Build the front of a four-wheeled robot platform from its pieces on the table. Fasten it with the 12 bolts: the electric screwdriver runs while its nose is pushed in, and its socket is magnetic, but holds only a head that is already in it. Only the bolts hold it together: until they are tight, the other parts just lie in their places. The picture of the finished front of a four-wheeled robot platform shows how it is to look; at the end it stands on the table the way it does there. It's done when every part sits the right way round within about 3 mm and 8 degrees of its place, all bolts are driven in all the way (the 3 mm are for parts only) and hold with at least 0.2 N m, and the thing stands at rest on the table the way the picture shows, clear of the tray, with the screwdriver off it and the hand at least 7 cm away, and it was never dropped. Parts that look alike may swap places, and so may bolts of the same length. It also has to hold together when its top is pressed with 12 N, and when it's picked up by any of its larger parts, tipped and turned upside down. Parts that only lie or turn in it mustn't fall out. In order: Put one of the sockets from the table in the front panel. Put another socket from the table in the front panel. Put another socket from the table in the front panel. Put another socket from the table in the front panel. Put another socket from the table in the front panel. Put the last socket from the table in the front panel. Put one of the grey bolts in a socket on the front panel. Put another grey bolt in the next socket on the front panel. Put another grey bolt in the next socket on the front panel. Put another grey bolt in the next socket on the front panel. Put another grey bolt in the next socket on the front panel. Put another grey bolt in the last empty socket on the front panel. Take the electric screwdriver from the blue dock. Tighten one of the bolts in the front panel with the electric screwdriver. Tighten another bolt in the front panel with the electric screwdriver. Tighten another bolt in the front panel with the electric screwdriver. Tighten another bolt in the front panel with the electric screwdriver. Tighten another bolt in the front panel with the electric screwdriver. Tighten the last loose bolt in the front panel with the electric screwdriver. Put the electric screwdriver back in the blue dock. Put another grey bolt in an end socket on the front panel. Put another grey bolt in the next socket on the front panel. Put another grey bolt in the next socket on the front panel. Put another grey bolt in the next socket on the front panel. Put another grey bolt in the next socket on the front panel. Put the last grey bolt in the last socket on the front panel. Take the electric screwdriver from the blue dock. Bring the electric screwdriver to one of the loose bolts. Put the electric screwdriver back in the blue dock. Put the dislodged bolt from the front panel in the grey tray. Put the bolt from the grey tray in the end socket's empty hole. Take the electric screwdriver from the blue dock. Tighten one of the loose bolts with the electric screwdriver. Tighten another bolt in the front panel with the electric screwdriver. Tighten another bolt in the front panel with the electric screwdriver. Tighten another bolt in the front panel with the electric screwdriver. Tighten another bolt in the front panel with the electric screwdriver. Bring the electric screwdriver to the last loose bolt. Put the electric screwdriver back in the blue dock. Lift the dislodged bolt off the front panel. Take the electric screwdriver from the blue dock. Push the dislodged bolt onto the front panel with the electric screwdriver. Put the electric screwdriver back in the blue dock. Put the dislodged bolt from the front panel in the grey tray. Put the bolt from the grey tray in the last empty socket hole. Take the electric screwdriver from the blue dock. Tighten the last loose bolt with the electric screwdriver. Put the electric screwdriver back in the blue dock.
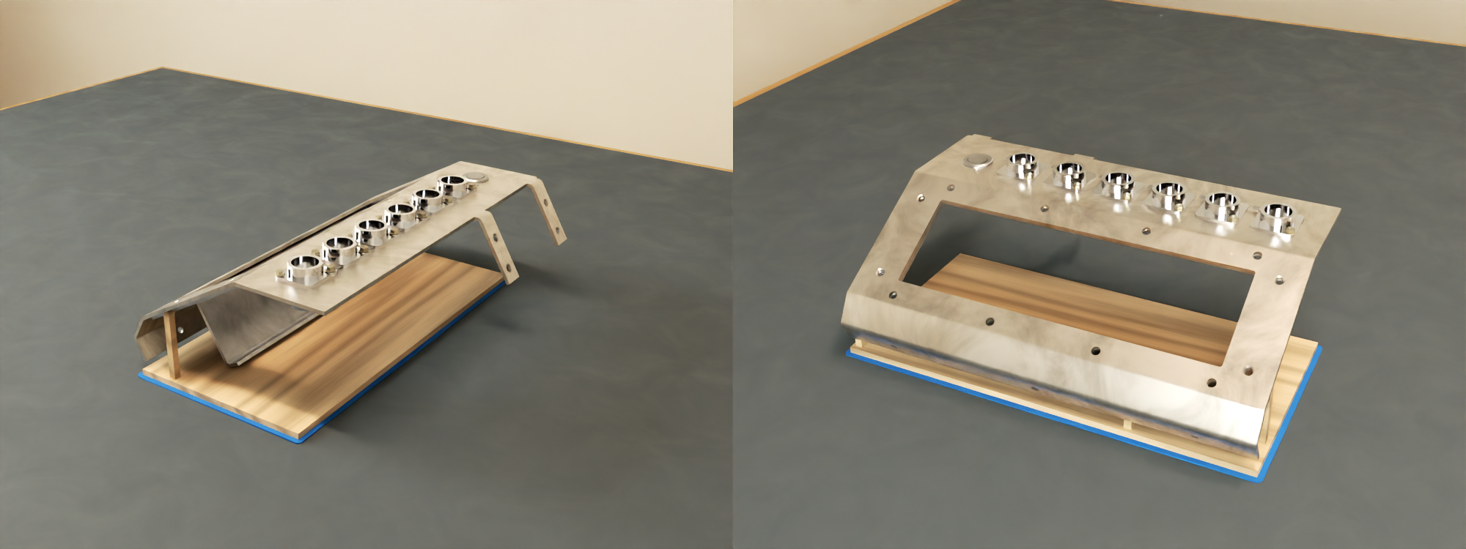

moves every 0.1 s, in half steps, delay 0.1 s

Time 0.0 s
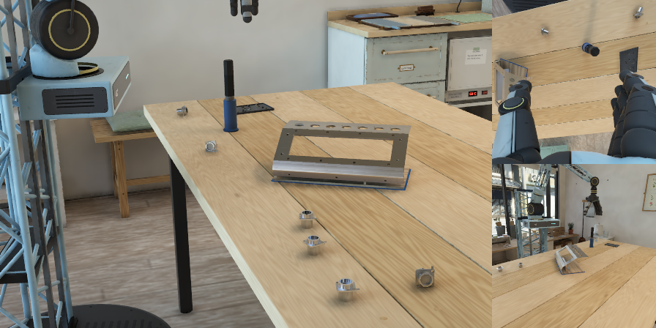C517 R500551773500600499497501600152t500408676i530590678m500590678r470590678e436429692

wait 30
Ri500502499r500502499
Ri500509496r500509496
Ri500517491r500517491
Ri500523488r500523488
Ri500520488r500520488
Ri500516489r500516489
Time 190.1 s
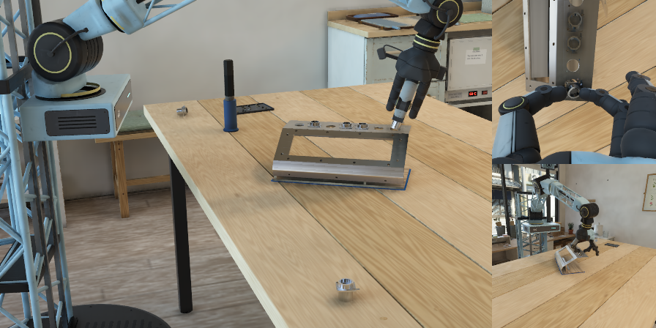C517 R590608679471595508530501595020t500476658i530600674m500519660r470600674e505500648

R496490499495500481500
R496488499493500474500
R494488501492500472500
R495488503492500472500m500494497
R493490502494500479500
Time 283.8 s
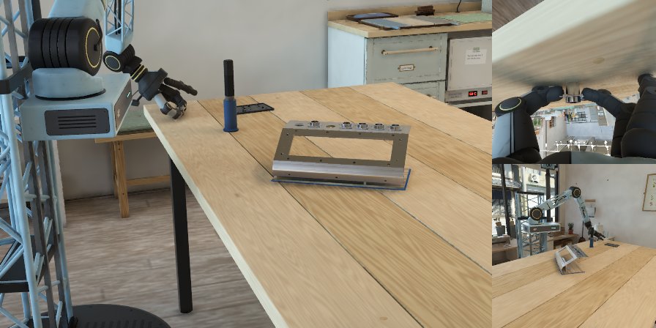C517 R446638843571570499514486598029t500471658i530615664m500523661r470615664e412496777

Rt500501500
R500498500t500498500i500504498m500505500r500504497
Rt500495499i500505496m500508500r500506496
R500498500i500508494m500508500r500506496
R500494500i500505495r500506496
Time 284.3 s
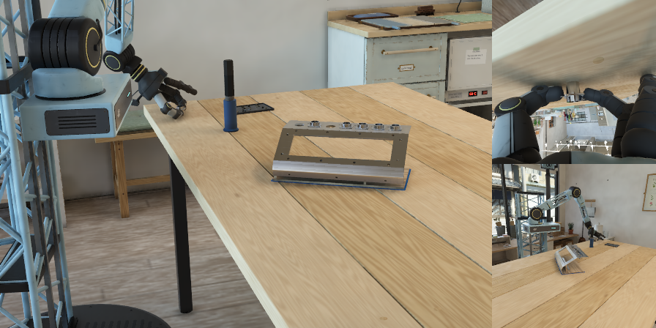C517 R446638843571570499514486598035t500469658i530620662m500527660r470618662e412496777

R500482500t500498500i500504497
R498470499i500505496r500502498
R498462499r500501499
R500460500i500502498
R500474500i500502498
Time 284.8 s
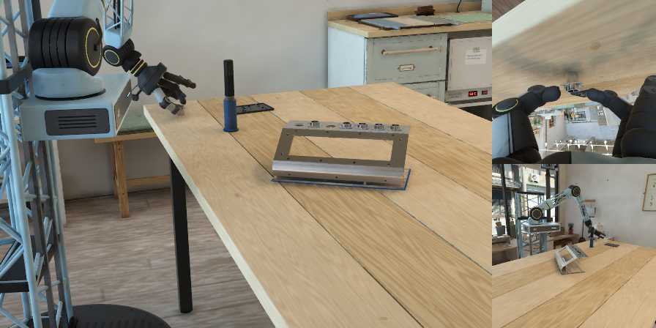C517 R445633843571570499514486598044t500465658i530623658m500532660r470624658e412492775

hold
hold
hold
hold
hold
hold
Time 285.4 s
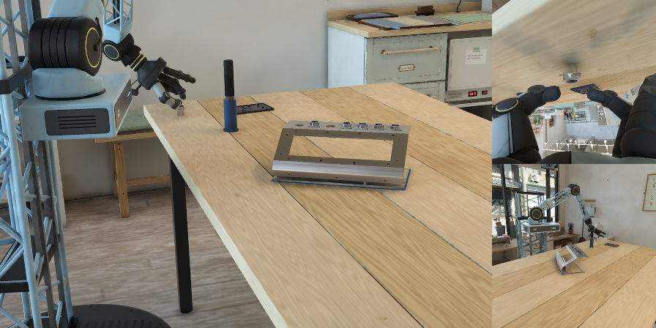C517 R445629843571570499514487598044t500465658i530623659m500532660r470625657e412490774

hold
R501498498500494503500t500501500m500499500
R501490498498480509500
R503484497497464519500
R504482495495448527500
R508484494491438532500
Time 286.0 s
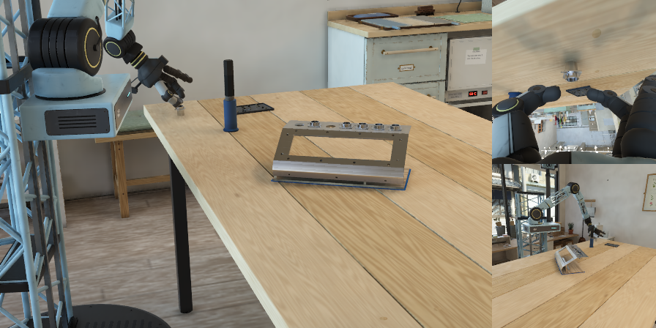C517 R445628843566575508501489599043t500466658i530623659m500532660r470625657e415485769

R505488497488440529500
R506490499489448525500
R503494503488454524500
R504494501488456521500e584498458
R504494501486458517500
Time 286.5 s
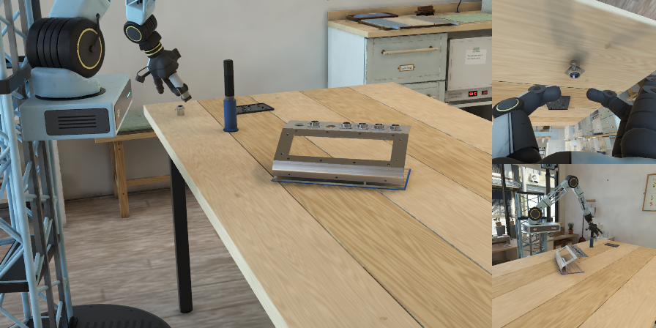C517 R446626843537589526454494589042t500466658i530623659m500532660r470625657e433474754

R505494504486460517500
R503496505484460516500
R505496504483460514500
R503496505481458513500
R502496507481458513500
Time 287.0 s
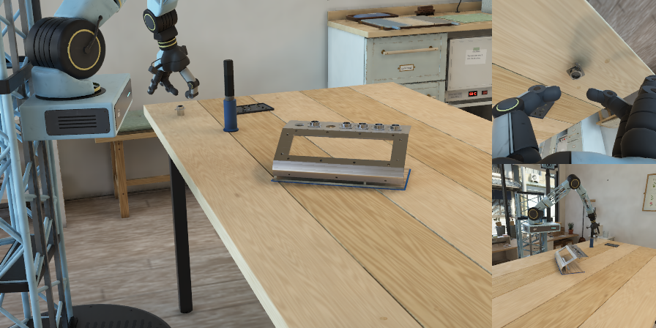C517 R446625844516596522424497565042t500466658i530623659m500532660r470625657e455479747

R502498510478456510500
R501498511475450508500
R498500512475450508500
R498506512482466506500e523556522
R498508509489482501500
